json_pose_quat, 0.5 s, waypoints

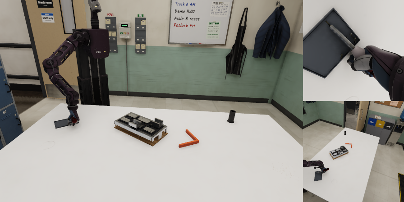R 406 -424 16, 4 -73 -68, 25 67 -70, 0, tips 30 53 86, 17 29 60, 4 27 60, -7 24 56, -18 24 55. Base. Camera 1539 -703 671, -68 61 -41, 66 75 2
{"arm": {"position": [0.406, -0.424, 0.016], "rotation": [0.067, 0.107, 0.910, -0.394], "gripper": 0.000, "thumb": [0.030, 0.053, 0.086], "index": [0.017, 0.029, 0.060], "middle": [0.004, 0.027, 0.060], "ring": [-0.007, 0.024, 0.056], "little": [-0.018, 0.024, 0.055]}, "base": [0.000, 0.000, 0.000]}

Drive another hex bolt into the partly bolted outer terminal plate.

{"arm": {"position": [0.400, -0.428, 0.016], "rotation": [0.060, 0.130, 0.909, -0.392], "thumb": [0.029, 0.055, 0.085], "index": [0.018, 0.038, 0.046], "middle": [0.004, 0.038, 0.050], "ring": [-0.009, 0.035, 0.046], "little": [-0.019, 0.035, 0.037]}}
